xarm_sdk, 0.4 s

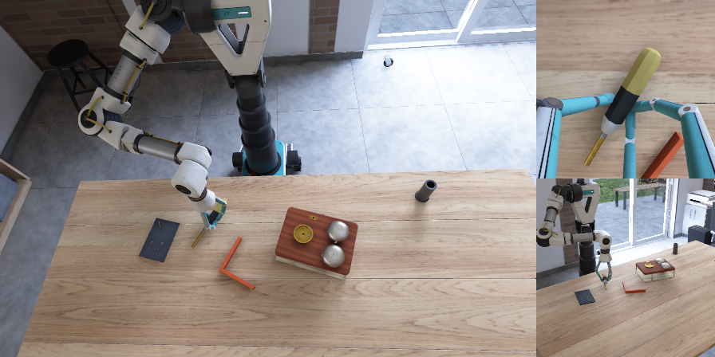R 488 -125 789, 0 0 -100, 49 87 0, 19, tips 0 -24 199, 6 11 195, -5 11 195. Base. Camera 908 167 1808, -49 -9 -86, -2 100 -9
arm.set_servo_cartesian([487.6, -125.3, 789.2, 179.9, 0.2, 150.7])
arm.set_gripper_position(95)
arm.move_thumb(0.0, -23.5, 198.6)
arm.move_index(5.5, 11.2, 195.2)
arm.move_middle(-5.2, 11.3, 195.2)
base.move(0.0, 0.0, 0.0)

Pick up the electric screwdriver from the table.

arm.set_servo_cartesian([487.4, -125.4, 824.8, 180.0, 0.1, 150.7])
arm.set_gripper_position(89)
arm.move_thumb(0.0, 9.4, 186.6)
arm.move_index(-14.6, -11.7, 183.2)
arm.move_middle(13.8, -12.7, 183.2)
base.move(-0.1, 0.0, 0.0)
